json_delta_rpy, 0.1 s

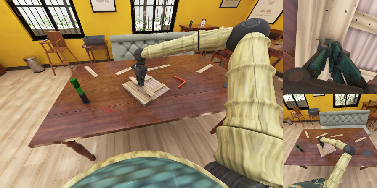R 745 -135 77, 0 0 -100, 45 -89 0, 7. Base. Camera 130 -17 548, 71 -14 -69, -20 -98 0

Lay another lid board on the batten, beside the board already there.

{"arm": {"position": {"x": 0.9, "y": -0.3, "z": -6.4}, "grip": 0.00}}
